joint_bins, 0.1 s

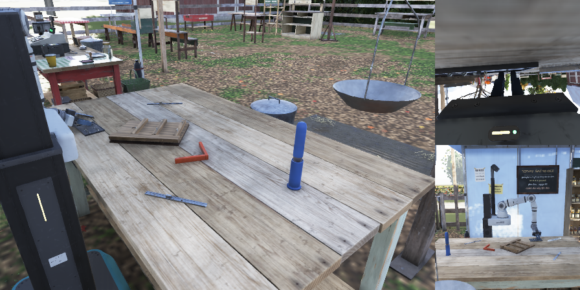R joints 14 70 110 -113 62 0, 502 -299 21, 14 -87 -47, 99 16 -1, 12. Torso joints 585. Base. Camera -1012 9 578, 73 -53 -44, -59 -81 0

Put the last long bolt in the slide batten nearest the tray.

128 129 128 128 128 128 28 128 128 128 128
